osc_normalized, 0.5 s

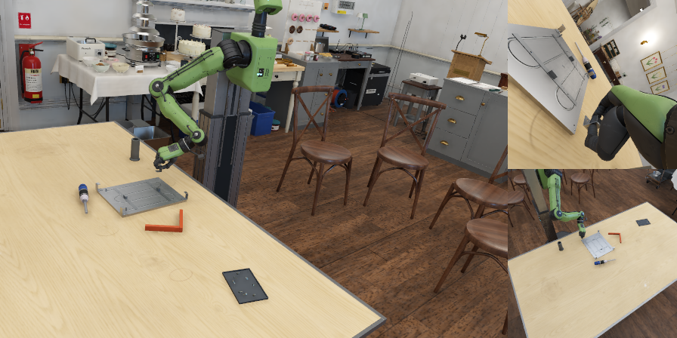R 113 -502 810, -42 -18 -89, -2 -98 21, 0, tips 18 38 106, 20 50 107, 7 45 63, -10 43 55. Base. Camera 1674 -1415 1657, -67 63 -40, 63 76 15

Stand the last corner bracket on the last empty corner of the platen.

[0.001, 0.002, -0.009, 0.000, 0.000, 0.000, 1.00, -0.007, 0.002, -0.001, 0.000, 0.000, 0.000, 0.000, 0.000, 0.000, 0.000, 0.000, 0.000, 0.000, 0.000, 0.000]
